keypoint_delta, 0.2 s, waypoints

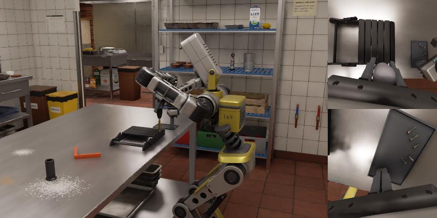R 50 638 2092, 1 100 0, -20 0 98, 2. L -37 479 1907, -36 90 23, 55 0 83, 34. Base. Camera 653, 0 24 97, 100 1 0

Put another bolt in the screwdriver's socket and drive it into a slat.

R500499500499500504501500496 L500499500494500491505500508 B500500500
